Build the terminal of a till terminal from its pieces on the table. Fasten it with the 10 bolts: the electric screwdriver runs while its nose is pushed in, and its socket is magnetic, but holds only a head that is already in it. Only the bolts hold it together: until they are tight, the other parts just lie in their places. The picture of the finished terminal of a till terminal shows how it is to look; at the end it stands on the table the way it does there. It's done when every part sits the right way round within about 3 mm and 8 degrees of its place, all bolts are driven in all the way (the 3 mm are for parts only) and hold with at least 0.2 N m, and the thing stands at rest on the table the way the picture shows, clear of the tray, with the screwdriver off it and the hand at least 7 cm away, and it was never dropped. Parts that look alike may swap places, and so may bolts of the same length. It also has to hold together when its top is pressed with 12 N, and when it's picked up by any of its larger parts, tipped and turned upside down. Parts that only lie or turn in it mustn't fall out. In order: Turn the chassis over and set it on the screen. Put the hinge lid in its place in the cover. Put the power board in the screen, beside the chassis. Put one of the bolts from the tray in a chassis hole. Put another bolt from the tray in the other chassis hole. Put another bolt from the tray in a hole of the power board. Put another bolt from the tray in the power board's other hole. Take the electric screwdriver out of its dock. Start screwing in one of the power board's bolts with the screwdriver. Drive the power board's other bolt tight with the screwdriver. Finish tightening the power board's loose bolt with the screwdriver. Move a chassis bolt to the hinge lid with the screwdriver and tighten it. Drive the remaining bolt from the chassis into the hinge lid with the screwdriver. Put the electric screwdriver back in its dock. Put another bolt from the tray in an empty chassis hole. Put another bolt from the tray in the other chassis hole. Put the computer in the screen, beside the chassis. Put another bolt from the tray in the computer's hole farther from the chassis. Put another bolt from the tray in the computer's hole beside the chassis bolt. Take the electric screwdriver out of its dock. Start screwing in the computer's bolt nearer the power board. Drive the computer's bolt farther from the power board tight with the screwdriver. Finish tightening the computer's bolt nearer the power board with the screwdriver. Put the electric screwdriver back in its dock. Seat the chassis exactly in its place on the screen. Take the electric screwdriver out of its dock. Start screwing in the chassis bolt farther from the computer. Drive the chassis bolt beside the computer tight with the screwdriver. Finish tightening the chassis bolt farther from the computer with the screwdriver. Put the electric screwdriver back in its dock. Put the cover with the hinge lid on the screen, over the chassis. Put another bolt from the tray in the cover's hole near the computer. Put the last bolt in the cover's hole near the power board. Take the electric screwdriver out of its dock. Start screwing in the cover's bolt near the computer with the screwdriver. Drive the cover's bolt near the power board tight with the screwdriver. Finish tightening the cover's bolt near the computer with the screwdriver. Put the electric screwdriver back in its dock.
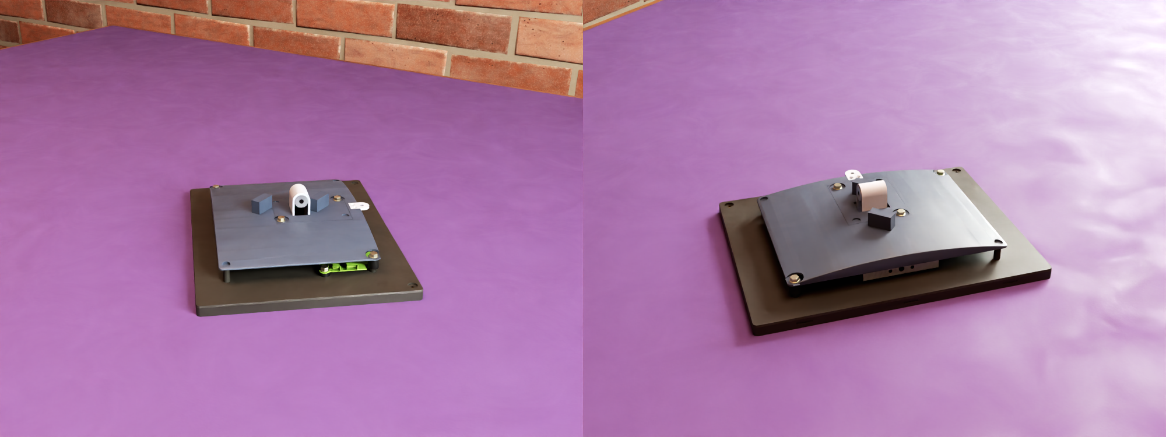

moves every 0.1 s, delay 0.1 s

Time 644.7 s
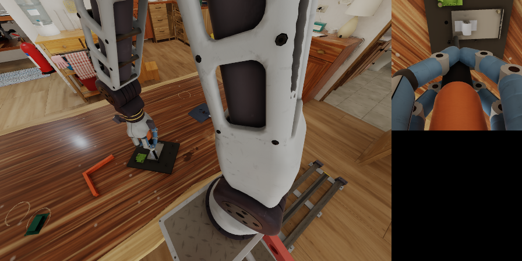C550 R451609328503600501518498598000t520497646i518508646m482506646r482494646e498472295 E466550

hold
hold
hold
hold
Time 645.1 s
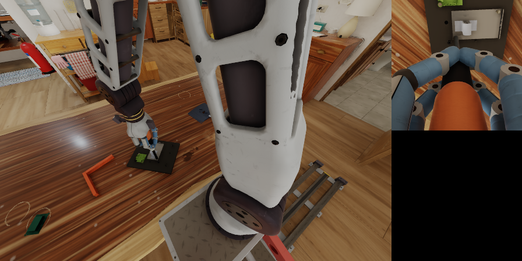C550 R451609328503600501518498598000t520497646i518508646m482506646r482494646e498472295 E466550

hold
hold
hold
hold
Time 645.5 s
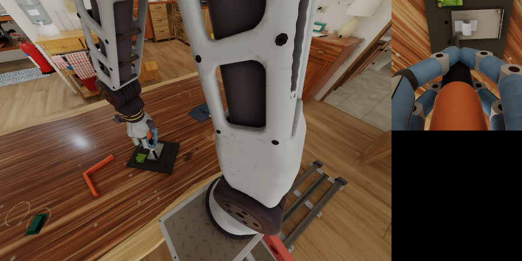C550 R451609328503600501518498598000t520497646i518508646m482506646r482494646e498472295 E466550

Re503503499
hold
hold
hold
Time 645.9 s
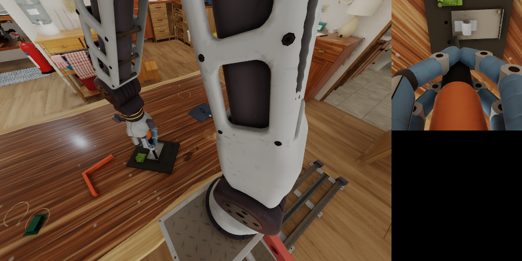C550 R452608328503600501518498598000t520497646i518508646m482506646r482494646e499472294 E466550

hold
hold
R501498500
R501496500
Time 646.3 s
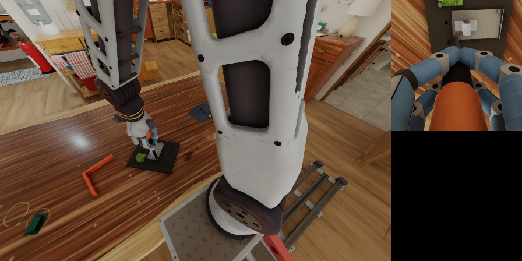C550 R452608328503600501518498598000t520497646i518509646m482506646r482494646e499472294 E466550

R500494500e500495500
hold
hold
hold
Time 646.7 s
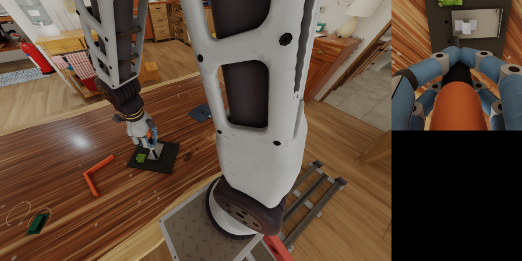C550 R451609328503600501518498598000t520498646i518509646m482506646r482494646e498472294 E466550

hold
R500498500
hold
R500499500499500500500
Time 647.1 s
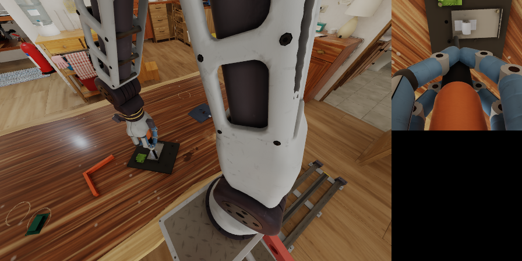C550 R451608328503600501518498598000t520497646i518509646m482506646r482494646e499472294 E466550

R500499500
R501494499e501495499
R501486498e501488497
R501480499e501483497
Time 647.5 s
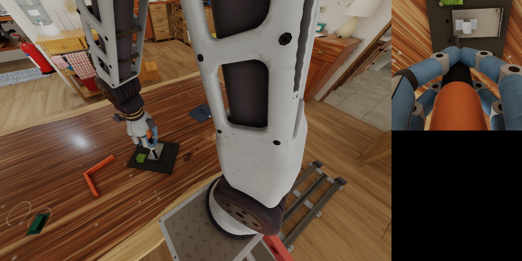C550 R451608328503600500518499598000t520497646i518509646m482506646r482494646e498472295 E466550

R500482500e500484498
R499488501
hold
hold
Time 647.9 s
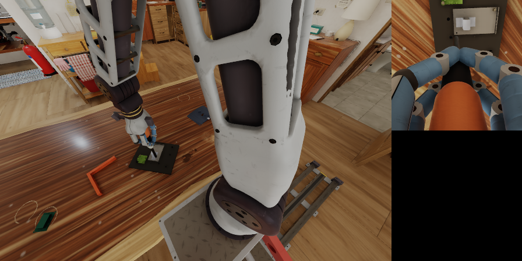C550 R450608330503600500518499598000t520498646i518509646m482506646r482494646e498472296 E466550

R500498500
hold
hold
hold
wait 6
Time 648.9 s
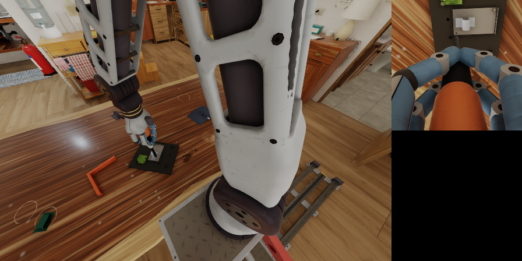C550 R450608330503600500518499598000t520498646i518509646m482506646r482494646e498472296 E466550

hold
hold
hold
hold
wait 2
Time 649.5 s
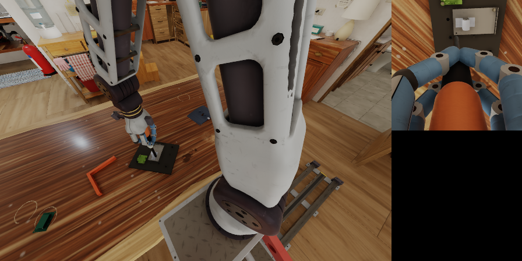C550 R450608330503600500518499598000t520498646i518509646m482506646r482494646e498472296 E466550

hold
hold
hold
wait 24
R501499502
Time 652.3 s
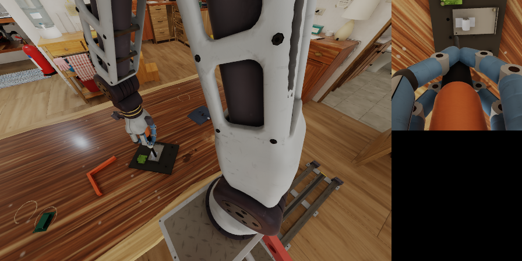C550 R450608330503600500518499598000t520498646i518509646m482506646r482494646e498472296 E466550

R504499506500501500500
R508499513500504500500
R516499522500508500500
R522499532501512500500
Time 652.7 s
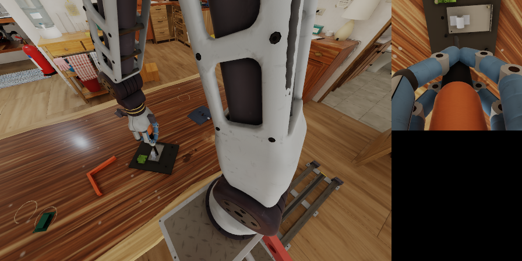C550 R454608335503600500523499597000t520498646i518509646m482506646r482494646e499472298 E466550

R527499540501518500500
R528499545500523500500
R530498546500526500500
R531498546501527499500
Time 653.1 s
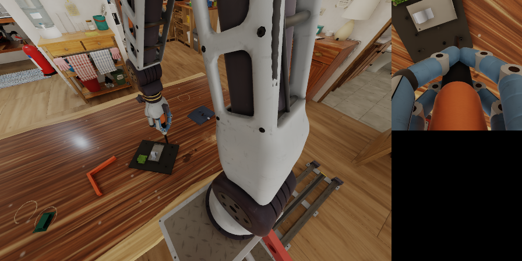C550 R465608353502600499552500586000t520497646i518509646m482506646r482494646e503473305 E466550

R531499546501528499500
R530500546500528500500
R529501546501527500500
R529501546501527499500
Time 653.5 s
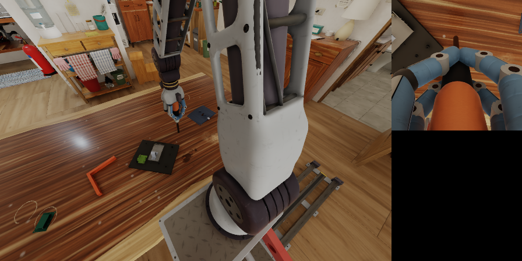C550 R476608370502600498578500563000t520497646i518508646m482506646r482494646e506475313 E466550

R529500546501528499500
R530498546500527500500
R529498546500525500500
R528500546501522499500
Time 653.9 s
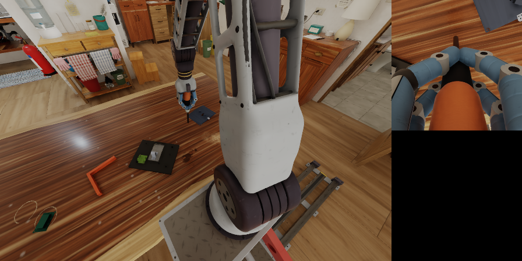C550 R490608391501600498597500524000t520498646i518508646m482506646r482494646e511481327 E466550

R528502545501518499500
R527505543501512500500
R524507537500507500500
R517508528
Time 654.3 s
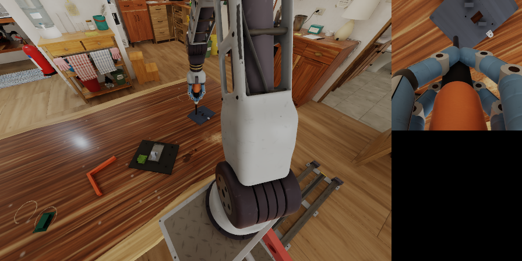C550 R501610409501600498600499505000t520498646i518508646m482506646r482494646e515488338 E466550

R510509515
R504508506
hold
R500501500501500500500
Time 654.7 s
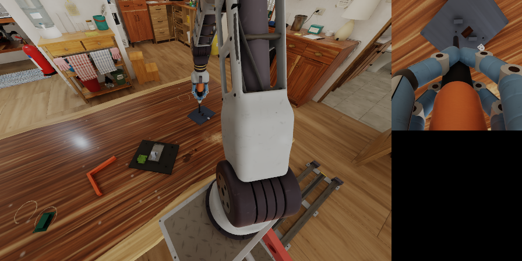C550 R504613413501600498600499504000t520498646i518508646m482506646r482494646e516491342 E466550

hold
hold
hold
hold
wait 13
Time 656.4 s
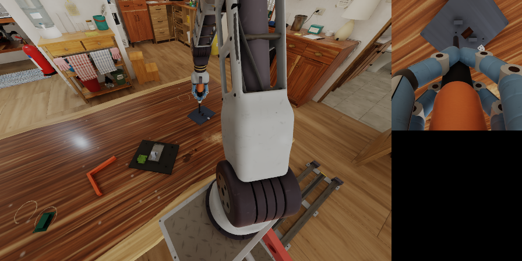C550 R504613413501600498600499504000t520498646i518508646m482506646r482494646e516491342 E466550

hold
hold
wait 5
R500499502
R500499504
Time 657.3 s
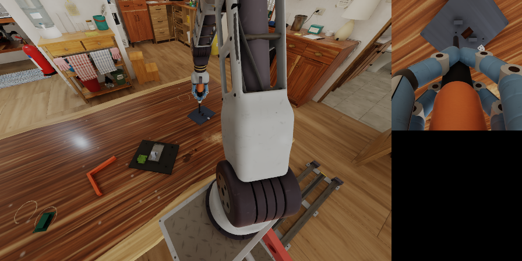C550 R504613413501600498600499504000t520498646i518508646m482506646r482494646e516491342 E466550

R500500504
R500500503
hold
hold
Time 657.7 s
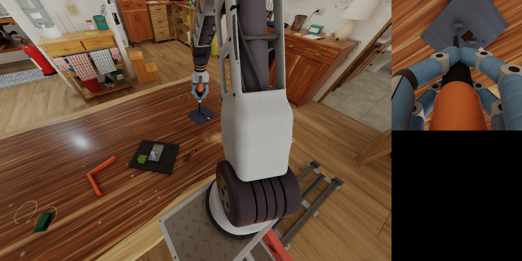C550 R504614415501600498600499504000t520498646i518508646m482506646r482494646e516492343 E466550

R500499500
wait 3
R500500499
R500502500
R500504500
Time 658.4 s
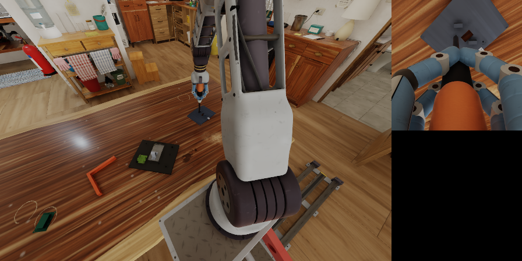C550 R504614415501600498600499504000t520498646i518508646m482506646r482494646e516492344 E466550

R500503500
hold
hold
hold
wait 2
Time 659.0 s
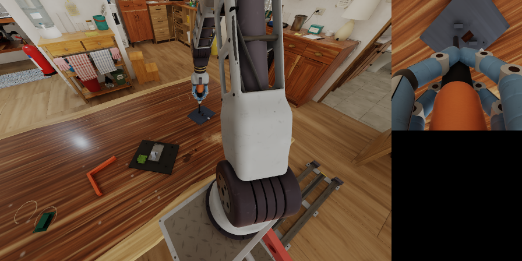C550 R504615415501600498600499504000t520498646i518508646m482506646r482494646e516492344 E466550

hold
hold
hold
hold
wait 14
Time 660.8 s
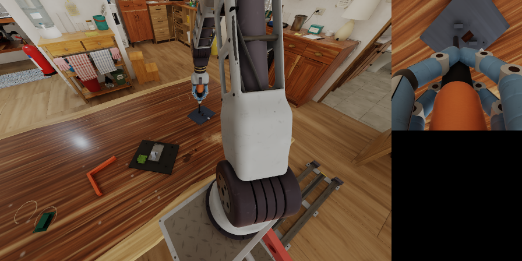C550 R504615415501600498600499504000t520498646i518508646m482506646r482494646e516492344 E466550

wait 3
R500500500
R500501500
hold
hold
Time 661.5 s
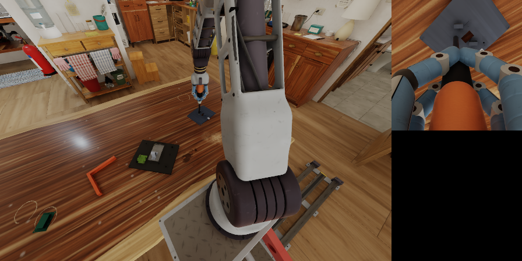C550 R504616415501600498600499504000t520498646i518508646m482506646r482494646e516493344 E466550

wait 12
R501498500
hold
hold
hold
hold
hold
hold
hold
R500500500
hold
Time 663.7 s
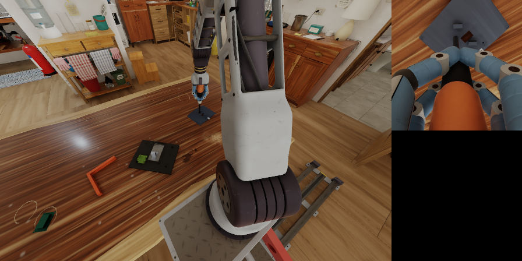C550 R504616415501600498600499504000t520498646i518508646m482506646r482494646e516493344 E466550

hold
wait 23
R500501500
R500504500
R500504500
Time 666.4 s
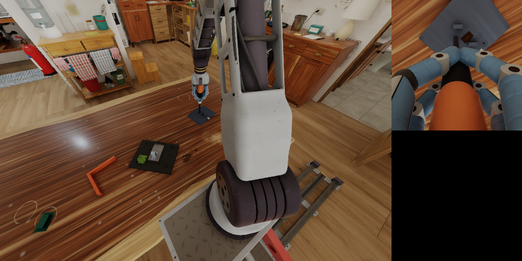C550 R504616415501600498600499504000t520498646i518508646m482506646r482494646e516493344 E466550

hold
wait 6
R500500500
hold
R500499500
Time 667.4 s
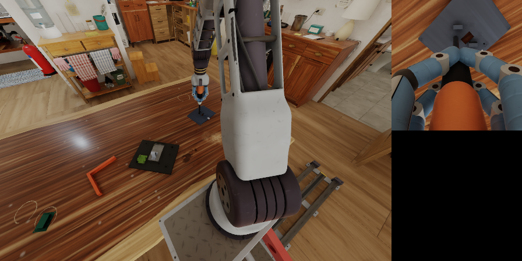C550 R504618415501600498600499504000t520498646i518508646m482506646r482494646e516493345 E466550

R500498499
hold
R500499500
hold
hold
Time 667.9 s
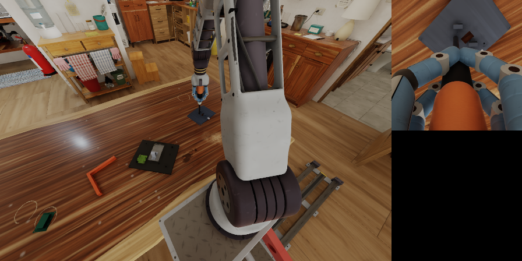C550 R504617415501600498600499504000t520498646i518508646m482506646r482494646e516493345 E466550

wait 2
R500500500
R500503500
R500504500
hold
R500502500
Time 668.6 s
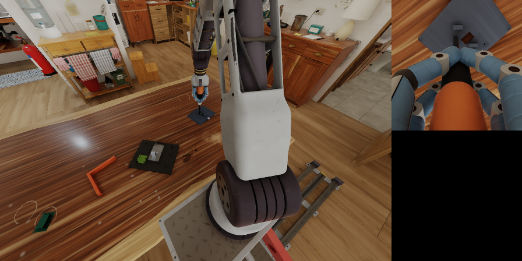C550 R504618415501600498600499504000t520498646i518508646m482506646r482494646e516494345 E466550

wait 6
R500503500
R500505500
hold
R500503499
hold
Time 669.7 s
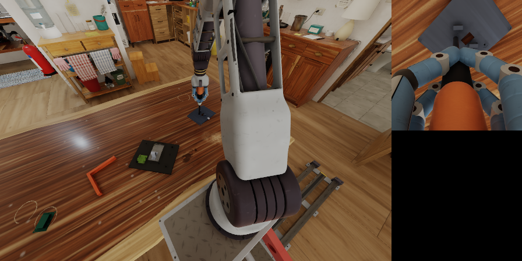C550 R504619415501600498600499504000t520498646i518508646m482506645r482494646e516494346 E466550

hold
hold
hold
hold
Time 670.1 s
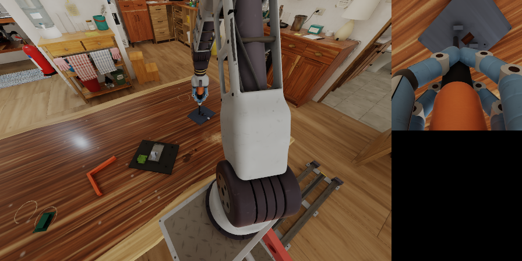C550 R504619415501600499600499504000t520498646i518508646m482506645r482494646e515494346 E466550

hold
hold
hold
hold
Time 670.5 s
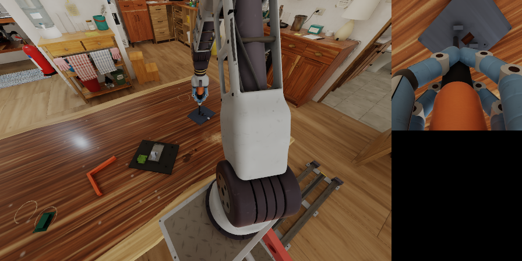C550 R504619415501600499600499504000t520498646i518508646m482506645r482494646e515494346 E466550

hold
hold
hold
hold
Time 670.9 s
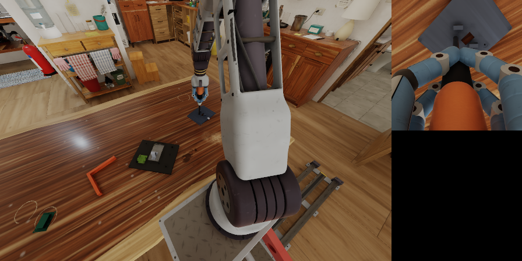C550 R504619415501600499600499504000t520498646i518508646m482506645r482494646e516494346 E466550

R500503500
R500506500
R500510500e498510502
R500510500
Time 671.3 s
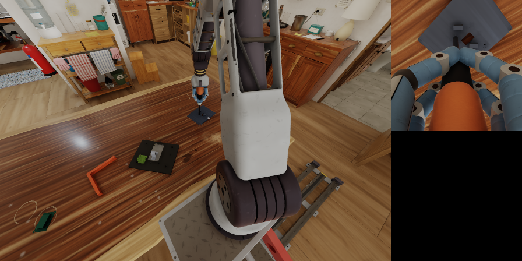C550 R504619415501600499600499504000t520498646i518508646m482506645r482494646e515495346 E466550

R500509499
hold
hold
hold
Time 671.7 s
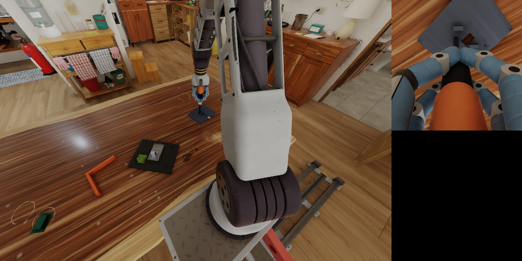C550 R505617414501600499600499504000t520498645i518509646m482506645r482494645e516493345 E466550

hold
hold
hold
hold
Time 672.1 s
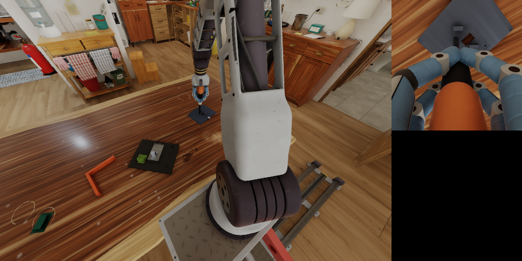C550 R505617414501600499600499504000t520498645i518509646m482506645r482494645e516493345 E466550

hold
hold
hold
hold
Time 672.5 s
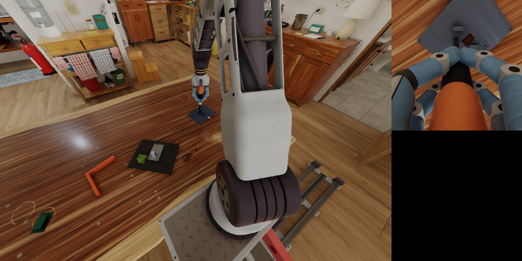C550 R505618414501600499600499504000t520498645i518509646m482506645r482494645e516493345 E466550

hold
hold
hold
hold
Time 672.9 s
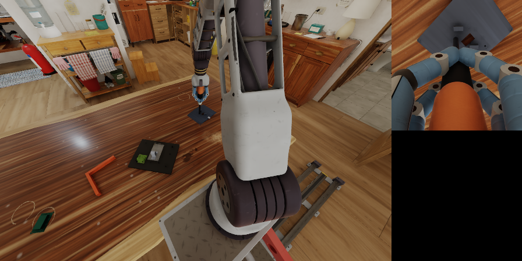C550 R505618414501600499600499504000t520497646i518508646m482506645r482494645e516493345 E466550

hold
hold
hold
hold
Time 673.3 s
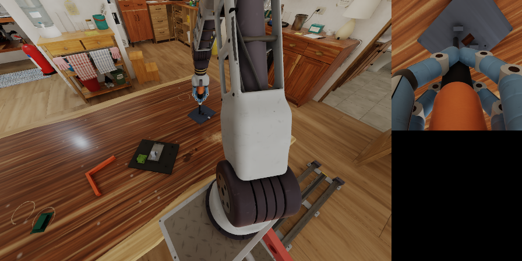C550 R505618414501600499600499504000t520497646i518508646m482506645r482494645e516493345 E466550

hold
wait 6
R501505499
R501500498
R501496498e501495501
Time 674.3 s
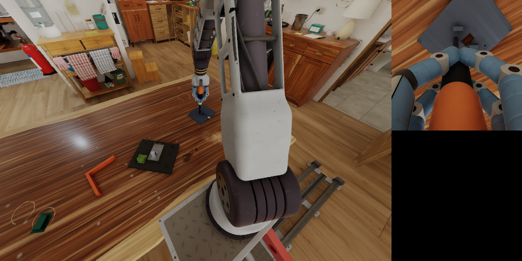C550 R505617414501600499600499504000t520497646i518508646m482506645r482494646e516493344 E466550

R500497499
hold
hold
R500499500
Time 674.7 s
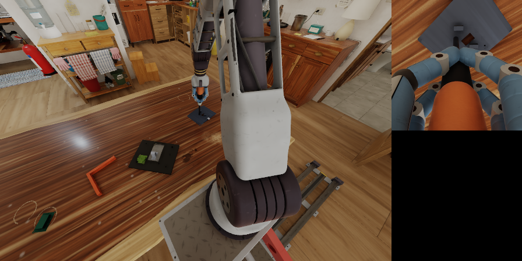C550 R504618414501600498600499504000t520497645i518508646m482506645r482494646e516494345 E466550

hold
hold
hold
hold
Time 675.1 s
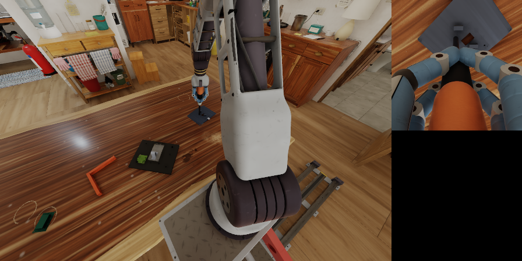C550 R504619414501600498600499504000t520497645i518508646m482506645r482494646e516494345 E466550

hold
hold
R501500499500500501500
R503500498501500502500
R506501496502500505500
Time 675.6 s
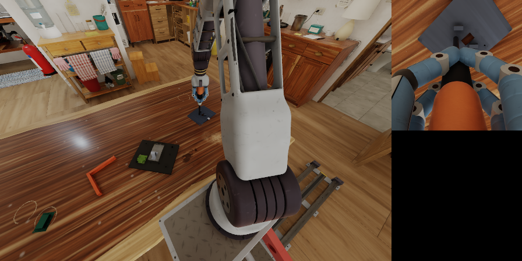C550 R505618414501600498600499504000t520497645i518509646m482506645r482494646e516494345 E466550

R509501495503500507500
R511502494504500508500
R511503493505500509500
R513503493505500511500
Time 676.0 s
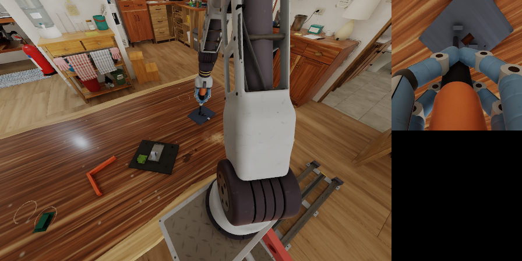C550 R508619412491599504599509504000t520497645i518508646m482506645r482494646e522490342 E466550

R514504492505500511500
R514505492505500511500
R513506493505500511500
R513506494504500510500
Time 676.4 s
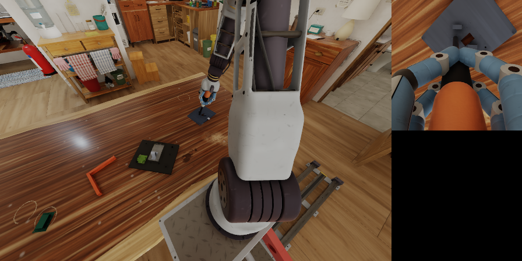C550 R513620410475596512597524506000t520497645i518508646m482506645r482494646e529488340 E466550

R511506495504500509500
R508505497503500506500
R505503498502500504500
R503499499
